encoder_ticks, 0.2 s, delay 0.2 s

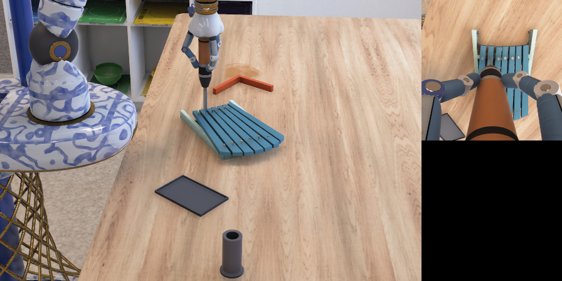R joints -32 20 6 114 1 45 36, 384 258 183, -1 5 -100, 100 0 -1, 29, tips 0 -25 146, 19 11 145, -18 10 144. Torso joints 529. Base. Camera 531 -1468 903, -7 87 -48, 100 8 0
1686,2279,2113,3343,2063,2556,2462,29,0,-25,146,19,11,145,-18,10,144,529,0,0,2048

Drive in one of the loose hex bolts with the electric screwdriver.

1686,2275,2114,3345,2064,2558,2461,14,1,-2,135,-4,-7,129,-1,-2,133,529,0,0,2048
